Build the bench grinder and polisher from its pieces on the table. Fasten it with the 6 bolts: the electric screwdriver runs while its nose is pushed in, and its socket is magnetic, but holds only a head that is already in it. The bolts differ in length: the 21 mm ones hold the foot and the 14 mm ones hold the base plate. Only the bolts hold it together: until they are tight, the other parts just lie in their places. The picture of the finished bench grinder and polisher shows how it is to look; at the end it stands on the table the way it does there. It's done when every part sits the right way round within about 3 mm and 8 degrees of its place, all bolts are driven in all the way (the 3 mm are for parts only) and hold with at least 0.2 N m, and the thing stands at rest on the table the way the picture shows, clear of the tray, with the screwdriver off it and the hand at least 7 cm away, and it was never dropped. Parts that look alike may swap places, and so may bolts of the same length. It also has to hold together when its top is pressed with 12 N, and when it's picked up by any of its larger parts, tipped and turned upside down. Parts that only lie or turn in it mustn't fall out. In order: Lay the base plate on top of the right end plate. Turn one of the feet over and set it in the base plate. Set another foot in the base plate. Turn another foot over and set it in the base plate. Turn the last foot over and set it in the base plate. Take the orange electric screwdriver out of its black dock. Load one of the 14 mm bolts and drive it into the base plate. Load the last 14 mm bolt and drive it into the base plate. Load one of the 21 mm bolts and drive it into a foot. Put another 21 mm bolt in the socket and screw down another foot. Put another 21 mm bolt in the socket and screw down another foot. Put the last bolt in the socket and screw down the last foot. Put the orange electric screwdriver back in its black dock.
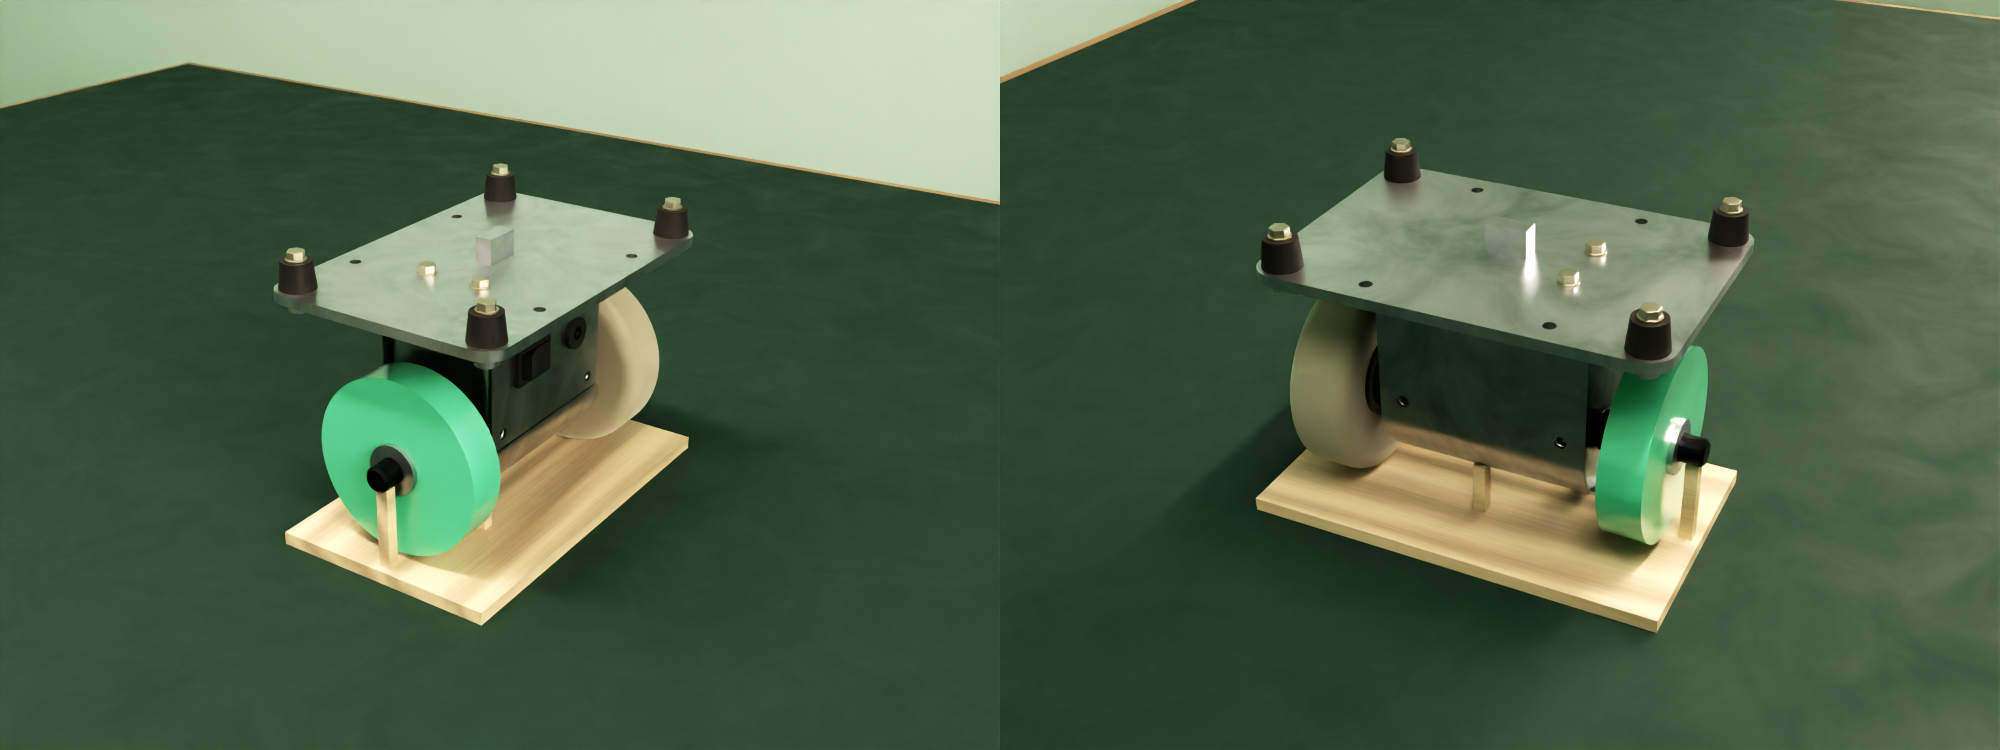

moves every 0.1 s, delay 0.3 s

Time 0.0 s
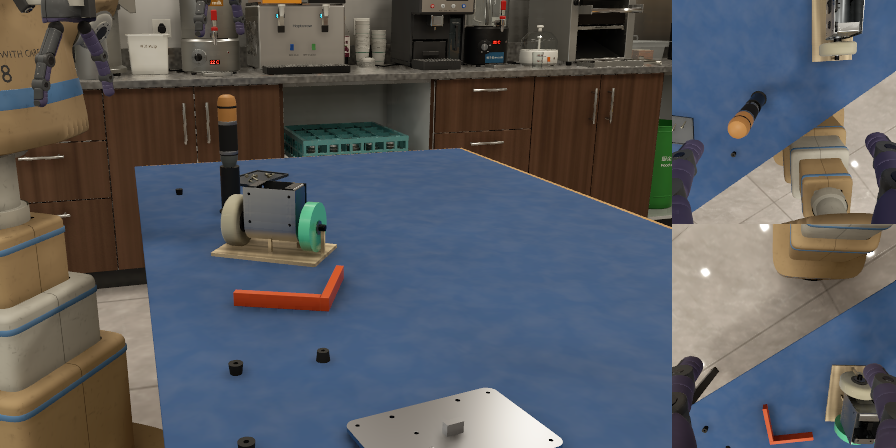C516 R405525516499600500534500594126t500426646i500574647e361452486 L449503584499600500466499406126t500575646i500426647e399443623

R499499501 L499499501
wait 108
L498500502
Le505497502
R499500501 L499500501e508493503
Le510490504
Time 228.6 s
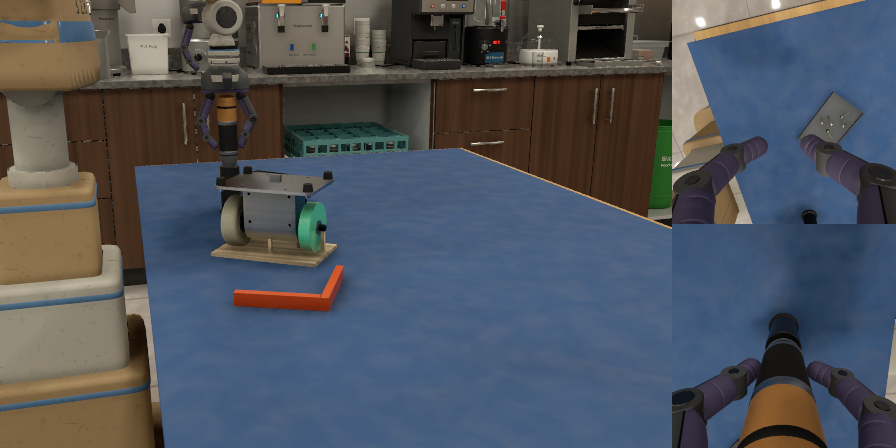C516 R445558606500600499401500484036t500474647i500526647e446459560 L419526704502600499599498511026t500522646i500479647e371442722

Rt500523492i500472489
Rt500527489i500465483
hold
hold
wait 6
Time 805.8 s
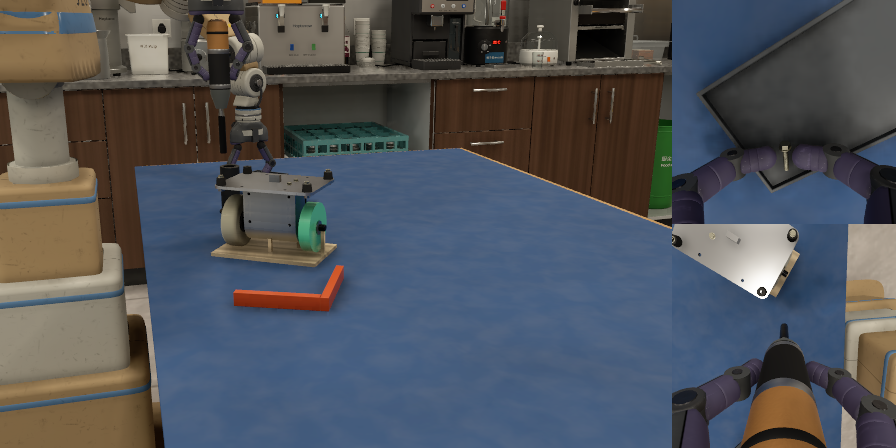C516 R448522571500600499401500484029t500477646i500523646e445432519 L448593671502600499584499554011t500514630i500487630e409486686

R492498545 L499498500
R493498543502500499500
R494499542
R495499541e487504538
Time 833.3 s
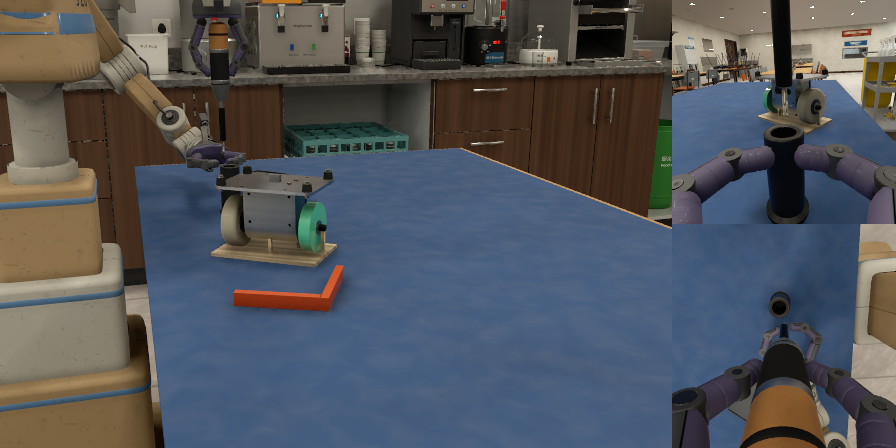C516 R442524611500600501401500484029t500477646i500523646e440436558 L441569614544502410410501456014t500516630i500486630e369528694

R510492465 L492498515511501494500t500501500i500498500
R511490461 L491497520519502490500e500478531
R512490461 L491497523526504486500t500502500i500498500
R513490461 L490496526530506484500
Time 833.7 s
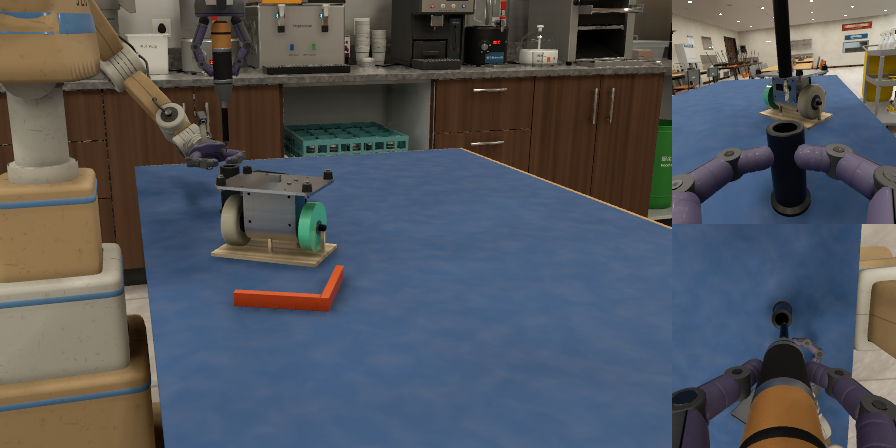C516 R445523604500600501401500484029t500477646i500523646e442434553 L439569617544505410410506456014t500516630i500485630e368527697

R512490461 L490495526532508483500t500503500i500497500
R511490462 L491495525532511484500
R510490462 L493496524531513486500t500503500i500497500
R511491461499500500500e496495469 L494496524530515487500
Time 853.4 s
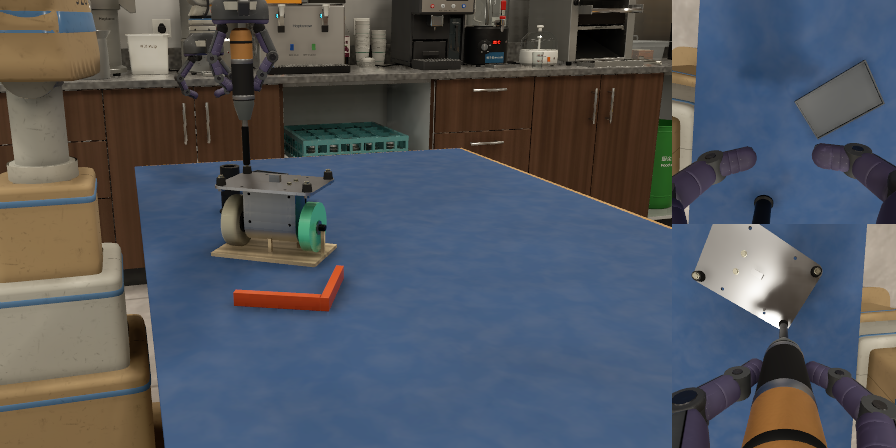C516 R460526557500600501401500484029t500477646i500523646e449445507 L424543673502600499586499551039t500528630i500472631e394453711

R498501500
R498502500
hold
hold
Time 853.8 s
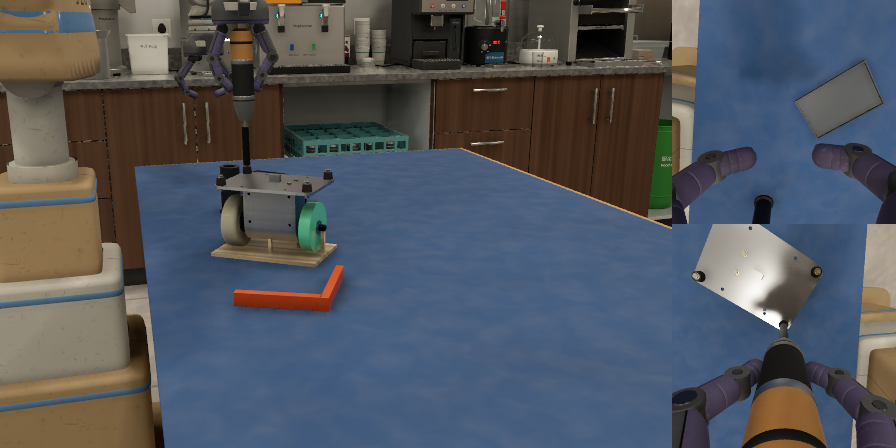C516 R460526557500600501401500484029t500477646i500523646e449445507 L424543673502600499586499551039t500528630i500472631e394453711

hold
hold
hold
R499501500
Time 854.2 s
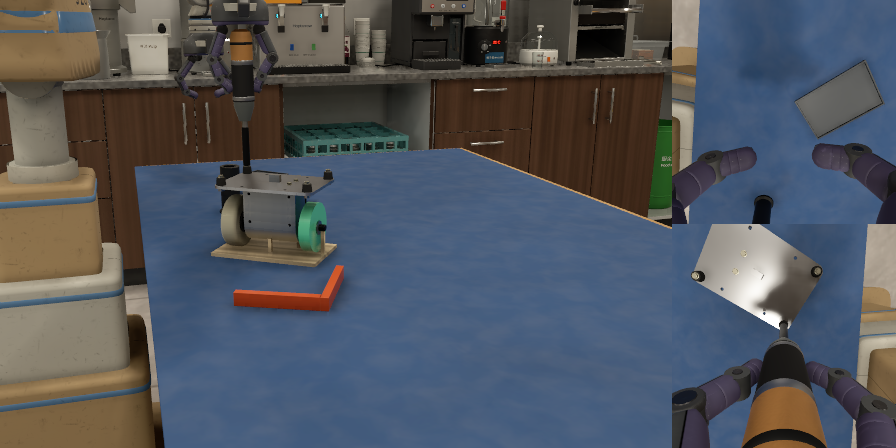C516 R460526557500600501401500484029t500477646i500523646e449445507 L424543673502600499586499551039t500528630i500472631e394453711

hold
hold
R498502500
hold
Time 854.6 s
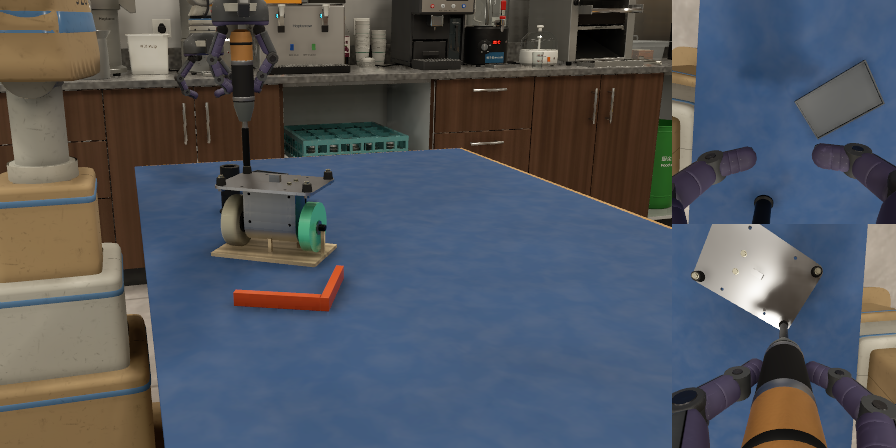C516 R460526557500600501401500484029t500477646i500523646e449445507 L424543673502600499586499551039t500528630i500472631e394453711

R498501499
hold
hold
hold
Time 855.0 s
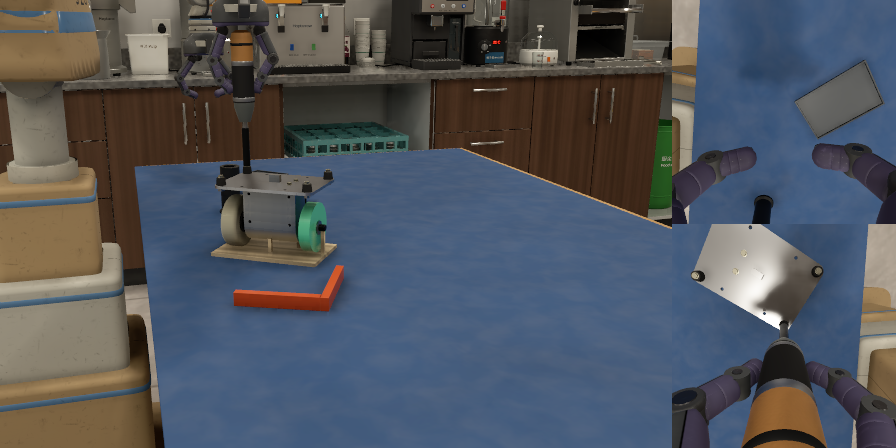C516 R460527557500600501401500484029t500477646i500523646e449445507 L424543673502600499586499551039t500528630i500472631e394453711

hold
R498502500
hold
hold
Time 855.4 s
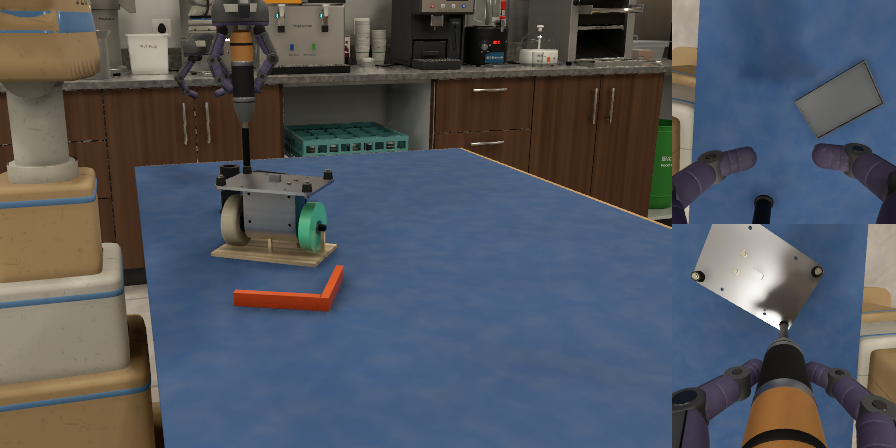C516 R460526557500600501401500484029t500477646i500523646e449445507 L424543673502600499586499551039t500528630i500472631e394453711

hold
hold
hold
hold
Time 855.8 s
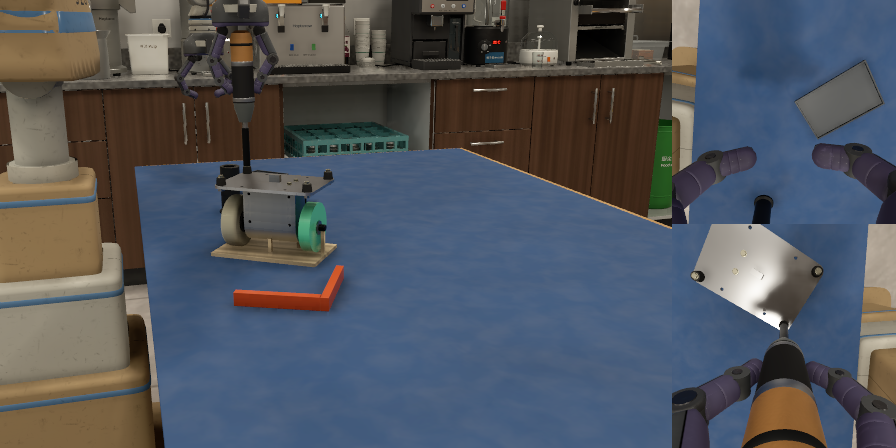C516 R460527557500600501401500484029t500477646i500523646e449446507 L424543673502600499586499551039t500528630i500472631e394453711

hold
hold
hold
hold
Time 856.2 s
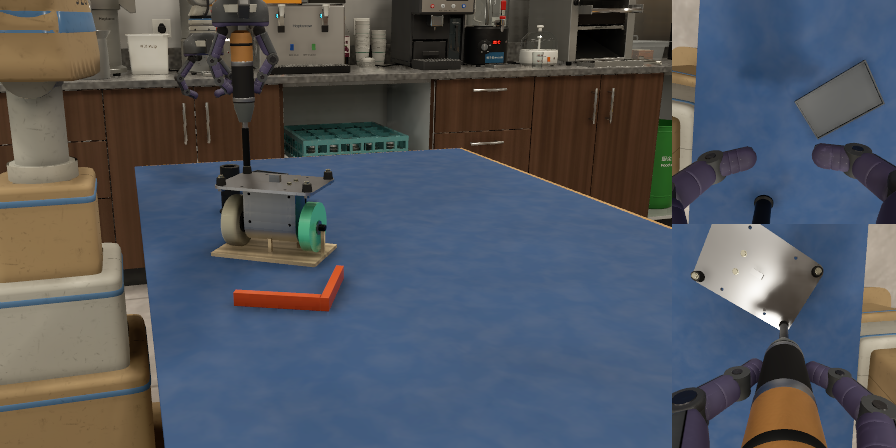C516 R460527557500600501401500484029t500477646i500523646e449446507 L424543673502600499586499551039t500528630i500472631e394453711

hold
Re504512500
hold
hold
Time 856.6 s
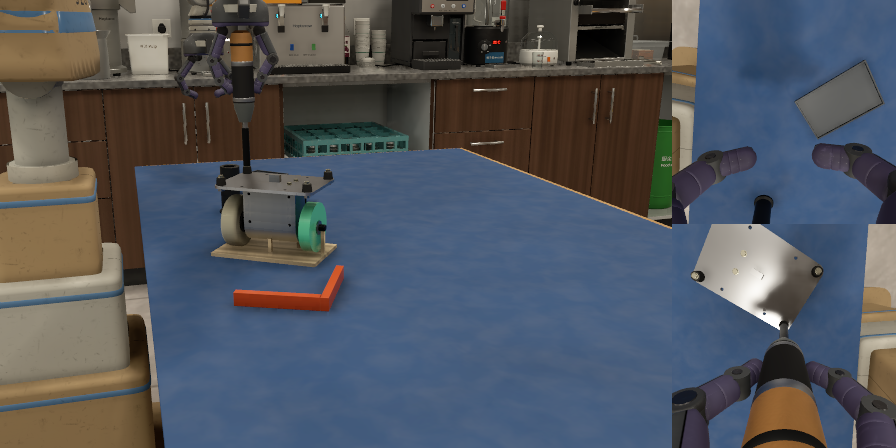C516 R460527557500600501401500484029t500477646i500523646e449446507 L424543673502600499586499551039t500528630i500472631e394453711

hold
hold
hold
hold
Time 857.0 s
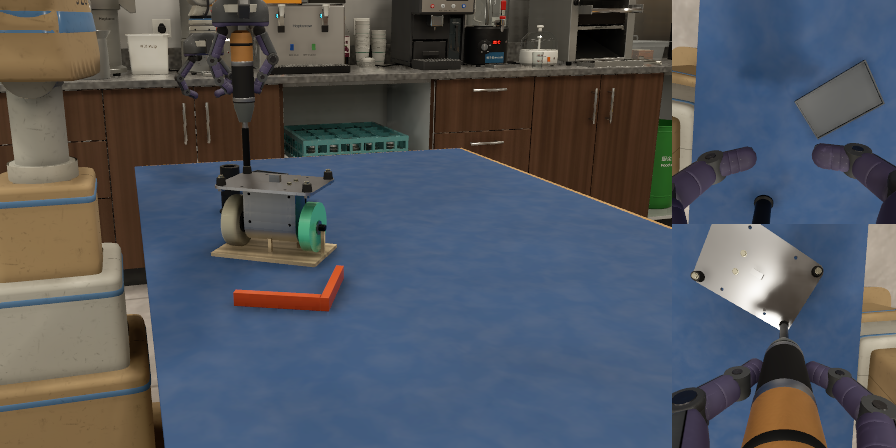C516 R460527557500600501401500484029t500477646i500523646e450448507 L424543673502600499586499551039t500528630i500472631e394453711

hold
hold
hold
hold
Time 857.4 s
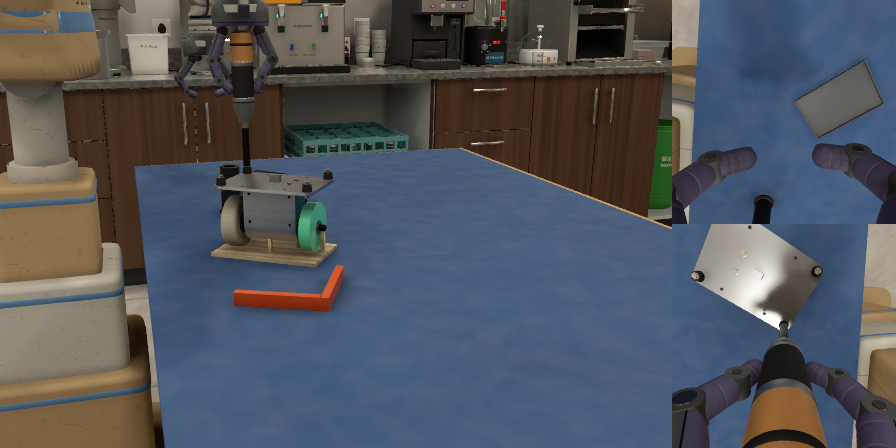C516 R460527557500600501401500484029t500477646i500523646e450448507 L424543673502600499586499551039t500528630i500472631e394453711

hold
hold
hold
hold
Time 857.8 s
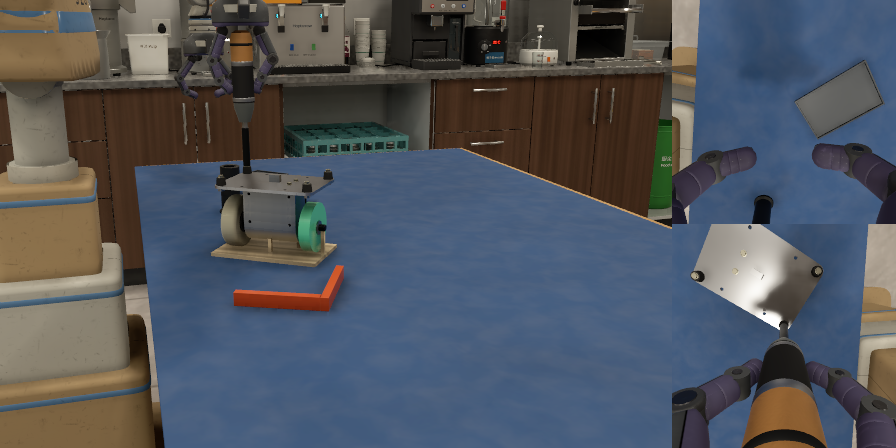C516 R460527557500600501401500484029t500477646i500523646e450448507 L424543673502600499586499551039t500528630i500472631e394453711

hold
hold
hold
hold
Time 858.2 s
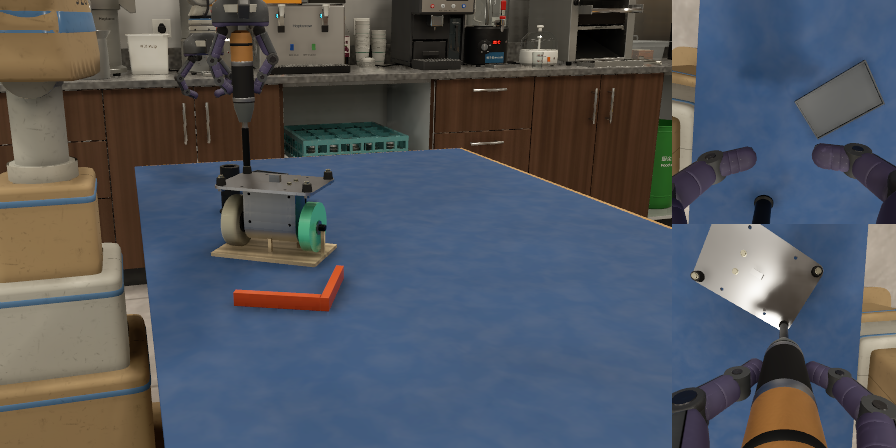C516 R460527557500600501401500484029t500477646i500523646e450448507 L424543673502600499586499551039t500528630i500472631e394453711

hold
hold
hold
hold
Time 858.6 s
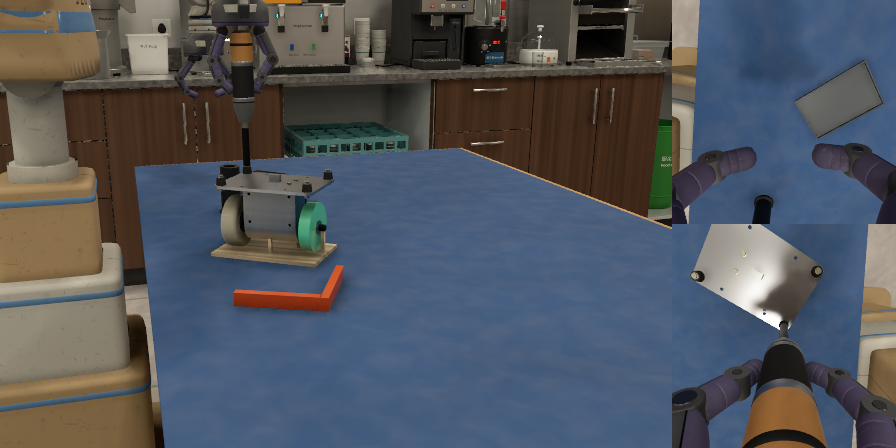C516 R460527557500600501401500484029t500477646i500523646e450448507 L424543673502600499586499551039t500528630i500472631e394453711

hold
hold
hold
hold
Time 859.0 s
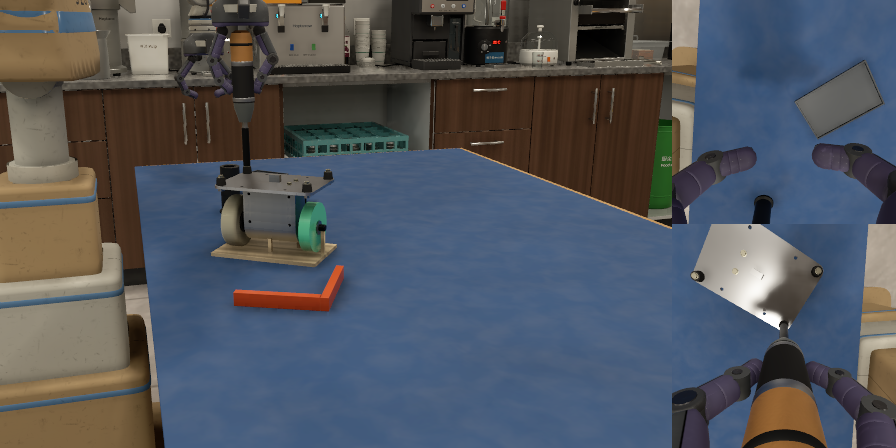C516 R460527557500600501401500484029t500477646i500523646e450448507 L424543673502600499586499551039t500528630i500472631e394453711

hold
hold
hold
hold
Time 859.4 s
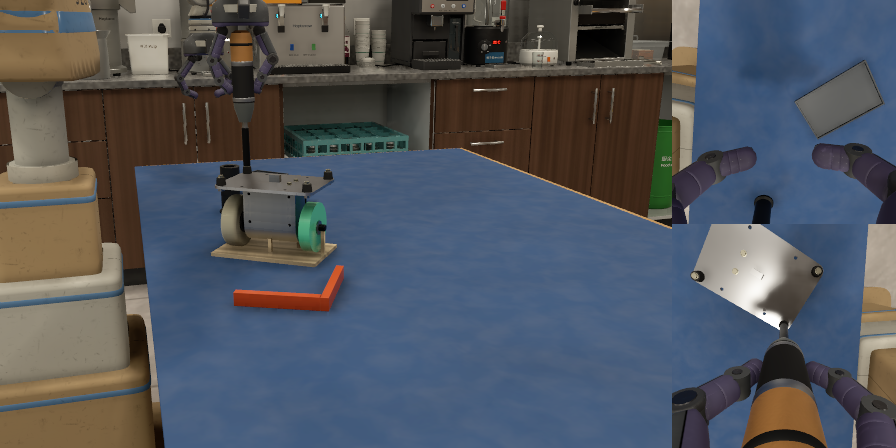C516 R460527557500600501401500484029t500477646i500523646e450448507 L424543673502600499586499551039t500528630i500472631e394453711

hold
hold
hold
hold
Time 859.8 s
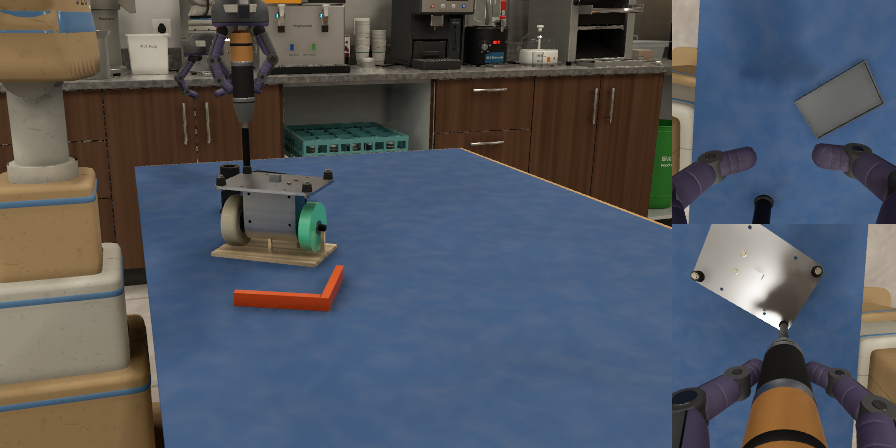C516 R460527557500600501401500484029t500477646i500523646e450448507 L424543673502600499586499551039t500528630i500472631e394453711

hold
R499500500
R499498500
R498494500e498493501
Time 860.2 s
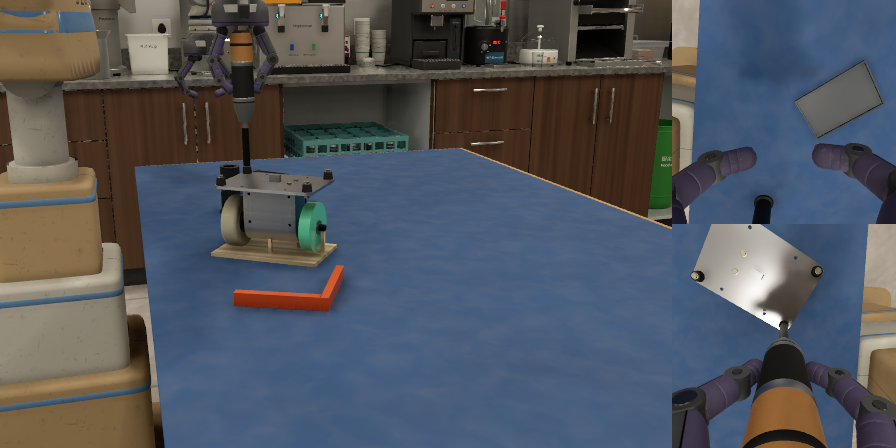C516 R460527557500600501401500484029t500477646i500523646e450448507 L424543673502600499586499551039t500528630i500472631e394453711

R497484501e494483501
R496477505e493476505
R491478518t500524490e495474517
R486488531e497476530
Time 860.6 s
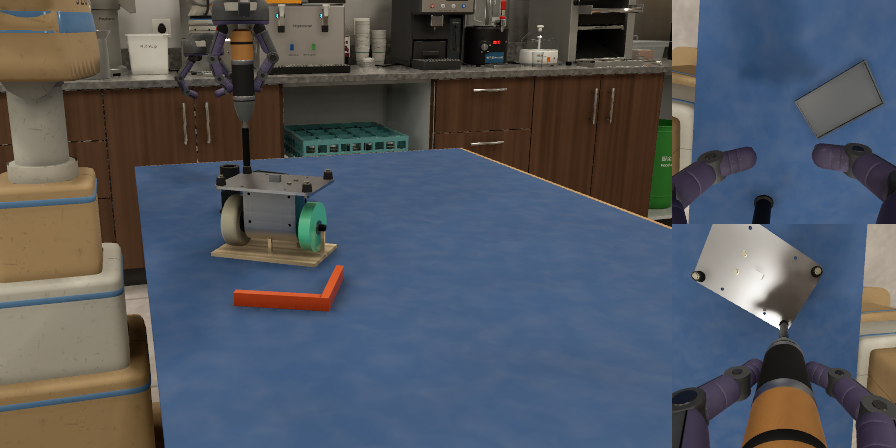C516 R460526557500600501401500484029t500477646i500523646e449447507 L424543673502600499586499551039t500528630i500472631e394453711

R483496544e497477543
R483501551e495481550
R483502554
R484503552501500500500e497500551
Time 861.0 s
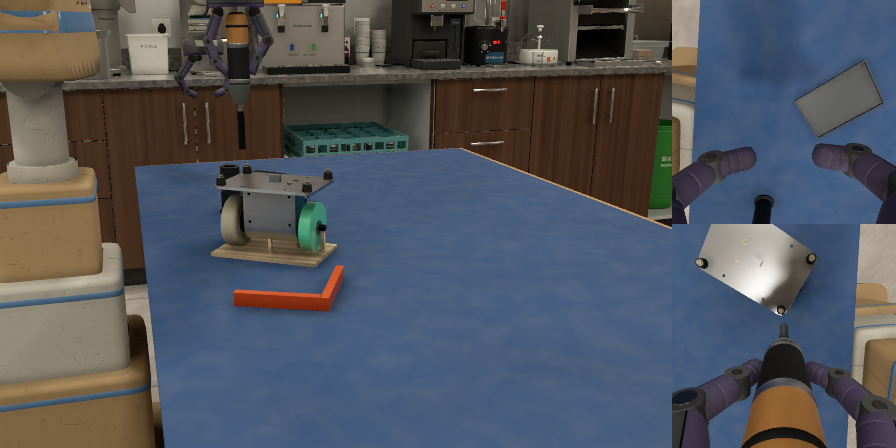C516 R457519564500600501401500484029t500477646i500523646e447437513 L424543673502600499586499551039t500528630i500472631e394453711

R483504554
R483506551
R486507540
R490507527
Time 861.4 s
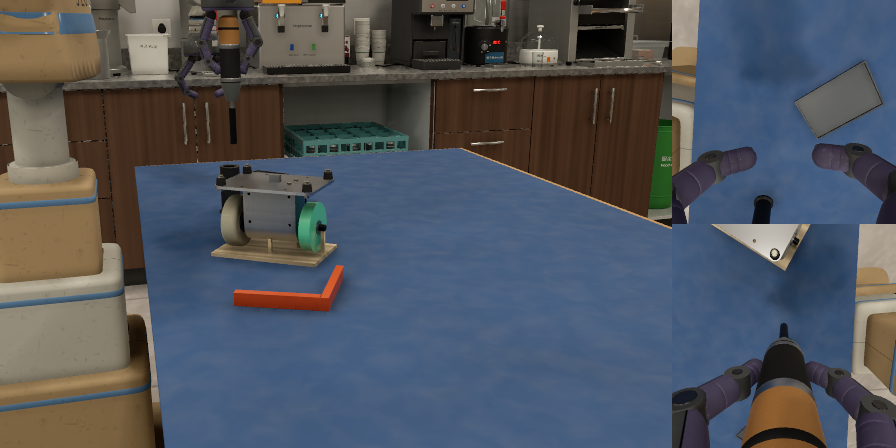C516 R451520584500600500401500484029t500477646i500523646e445432535 L424543674502600499586499551039t500528630i500472631e394453711

R496505513
R499502504
R500500500
hold
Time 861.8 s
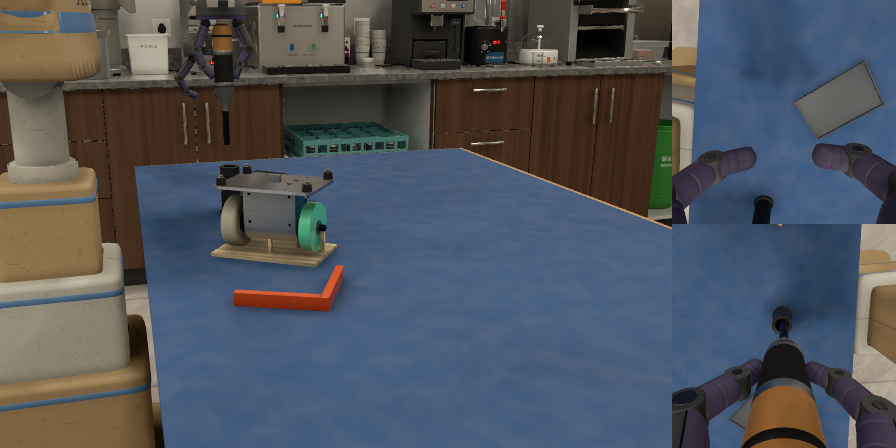C516 R445525605500600500401500484029t500477646i500523646e442435553 L424543674502600499586499551039t500528630i500472631e394453711

hold
R499497498
hold
hold
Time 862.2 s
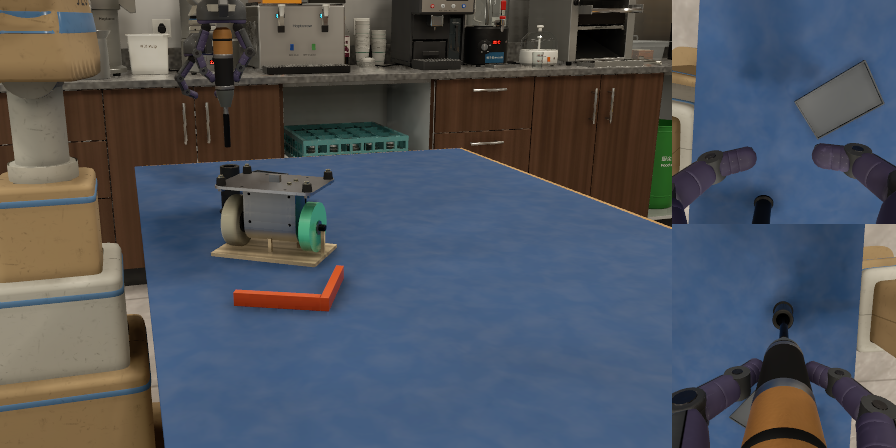C516 R445526606500600501401500484029t500477646i500523646e442436554 L424543674502600499586499551039t500528630i500472631e394453711

hold
hold
hold
hold
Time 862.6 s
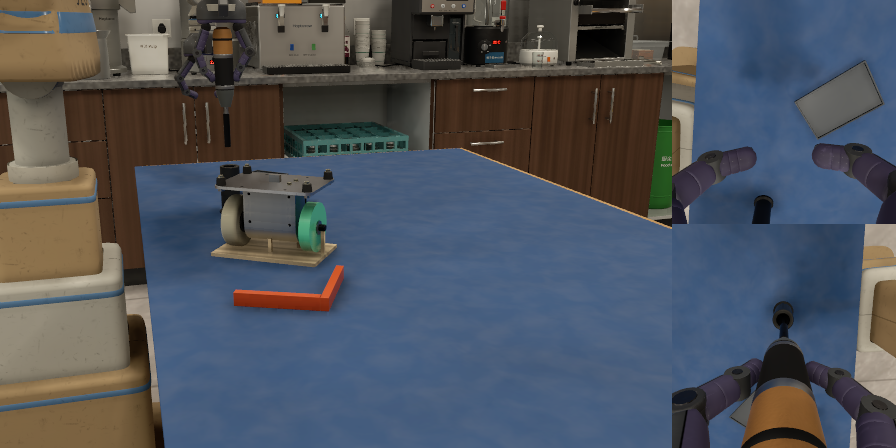C516 R445526606500600501401500484029t500477646i500523646e442436554 L424543674502600499586499551039t500528630i500472631e394453711

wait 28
R500499498
R500501498
R500507498
R501513498
R500522499
R499528500
R499531499e505520507
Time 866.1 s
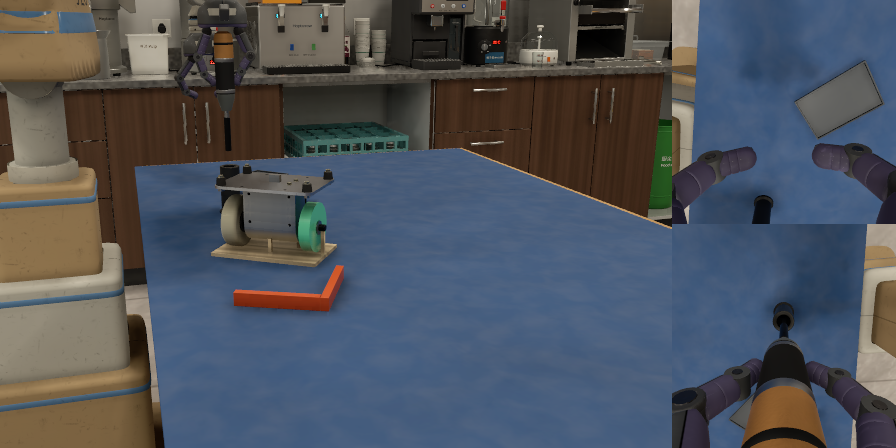C516 R445529606500600501401500484029t500477646i500523646e443438554 L424543674502600499586499551039t500528630i500472631e394453711

R500531498
R500531498
R500528499
R500521499
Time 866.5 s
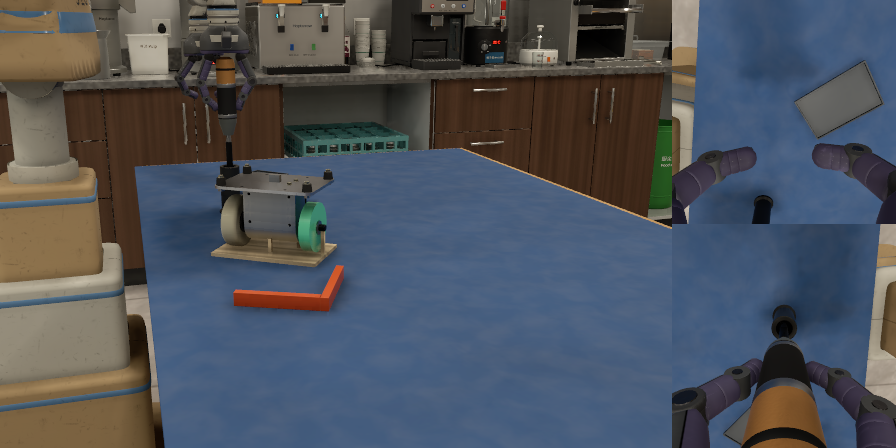C516 R445541606500600501401500484029t500477646i500523646e445445557 L424543674502600499586499551039t500528630i500472631e394453711

R500512498
R500505498
hold
R499498499
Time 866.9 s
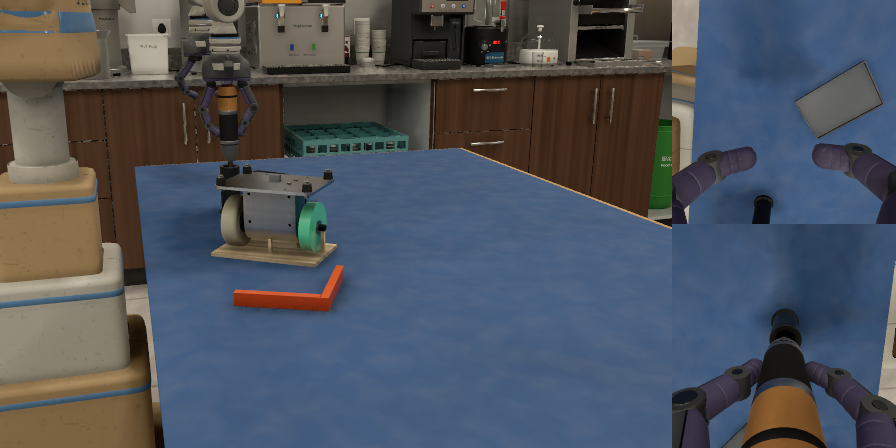C516 R446553606500600501401500484029t500477646i500523646e447454559 L424543674502600499586499551039t500528630i500472631e394453711

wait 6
R499498498
R499500497
R499501497
R499501498
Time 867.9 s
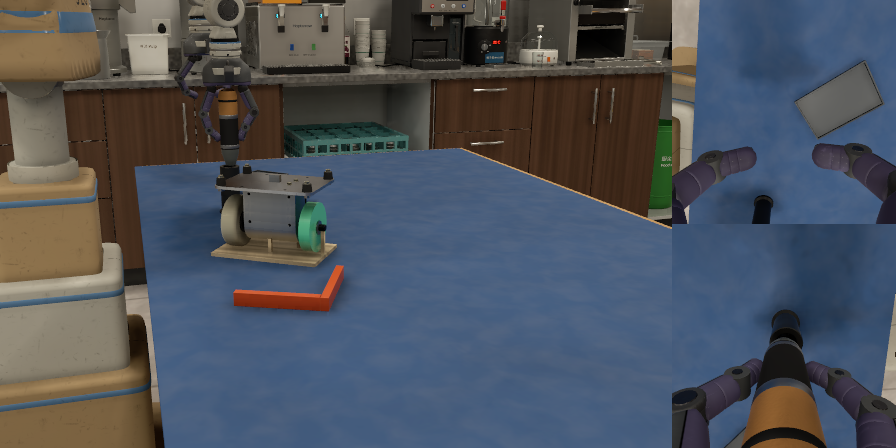C516 R446554606500600501401500484029t500477646i500523646e447455559 L424543674502600499586499551039t500528630i500472631e394453711

R499501499
R498501499
R498501498
R498502498
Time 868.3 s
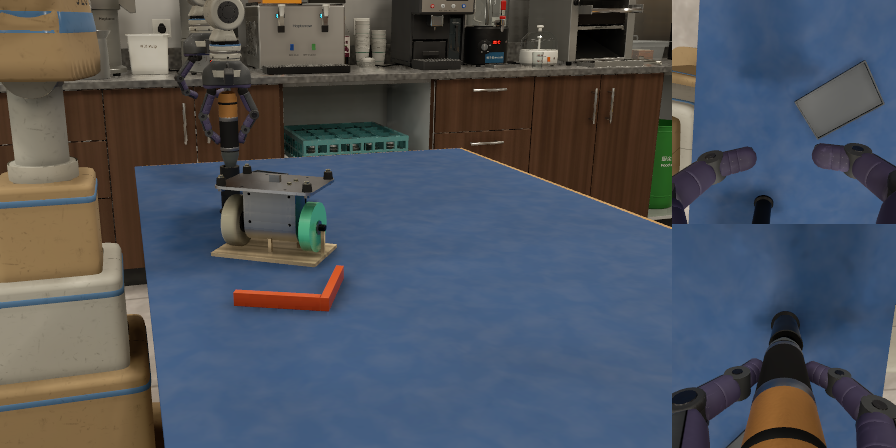C516 R446556606500600501401500484029t500477646i500523646e447456559 L424543674502600499586499551039t500528630i500472631e394453711

R499502498
R499501499
R499497499
R499497498
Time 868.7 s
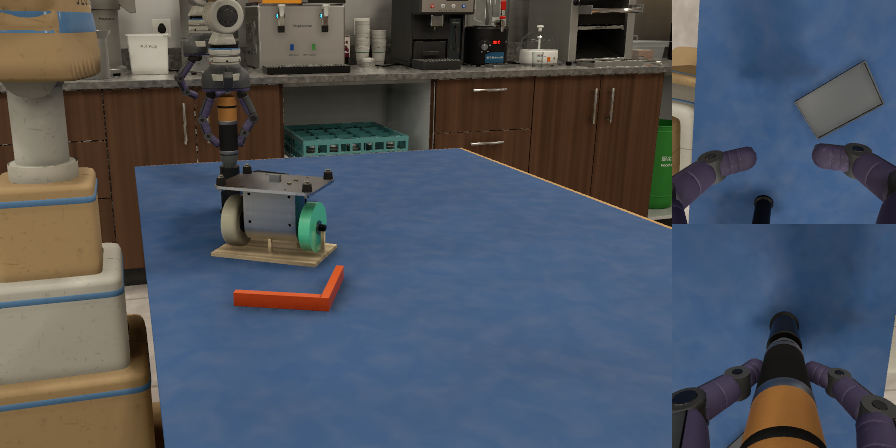C516 R445557606500600501401500484029t500477646i500523646e447457559 L424543674502600499586499551039t500528630i500472631e394453711

hold
hold
hold
hold
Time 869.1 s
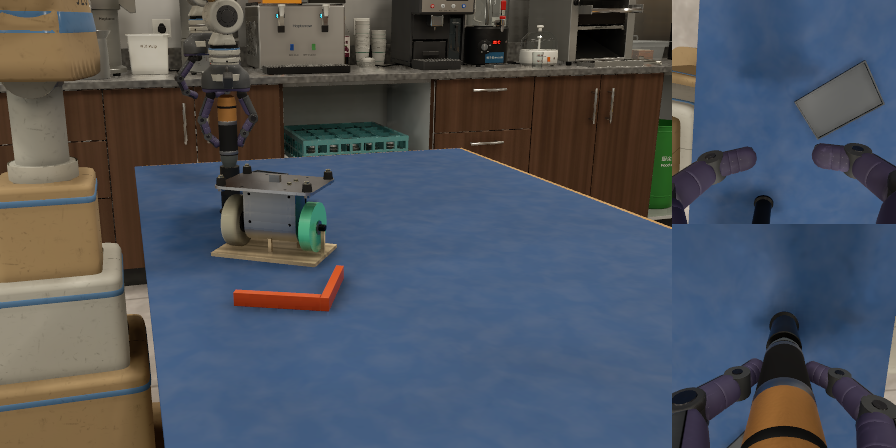C516 R445557606500600501401500484029t500477646i500523646e447457559 L424543674502600498586499551039t500528630i500472631e394453711

Ri500466483
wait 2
R499498499
R499500499t500516495i500476491
Rt500504499i500494499
Rt500498500i500501500
Rt500497500i500503500
Rt500494500i500505500
Rt500494500i500506500
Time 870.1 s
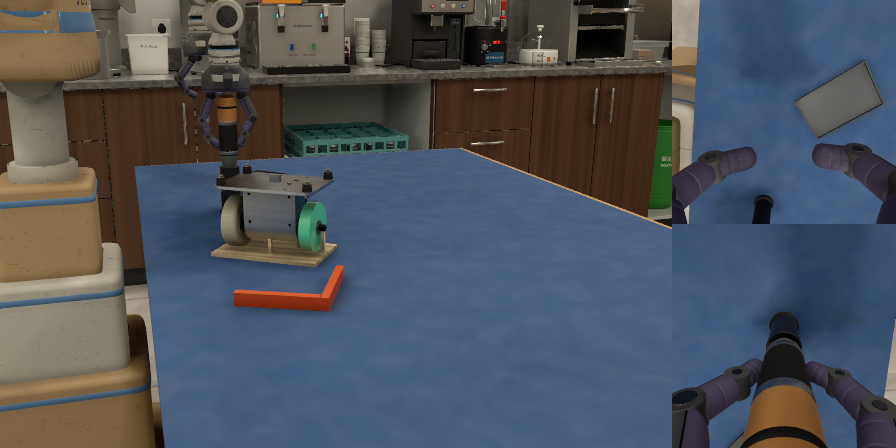C516 R445558606500600501401500484030t500477646i500523646e447457559 L424543674502600499586499551039t500528630i500472631e394453711

Rt500496500i500504500
Rt500499500
Rt500492500i500508500
Rt500486500i500514500
